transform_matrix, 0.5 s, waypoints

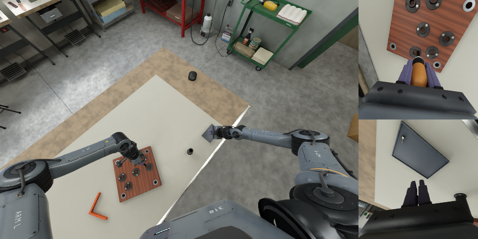R 381 -328 87, 36 23 -90, -91 29 -29, 9. L 323 220 179, -24 3 -97, 95 21 -23, 31. Base. Camera 213 -17 1023, 35 -11 -93, -30 -95 0
right matrix: -0.192 -0.913 0.361 0.381 -0.929 0.288 0.234 -0.328 -0.317 -0.290 -0.903 0.087; gripper: 0.009
left matrix: -0.200 0.951 -0.238 0.323 0.977 0.212 0.028 0.220 0.077 -0.226 -0.971 0.179; gripper: 0.031
base: 0.000 0.000 0.000

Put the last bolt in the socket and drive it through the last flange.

right matrix: -0.761 -0.615 0.206 0.402 -0.603 0.788 0.125 -0.404 -0.239 -0.029 -0.970 0.053; gripper: 0.010
left matrix: -0.199 0.951 -0.238 0.323 0.977 0.212 0.029 0.221 0.078 -0.227 -0.971 0.178; gripper: 0.000
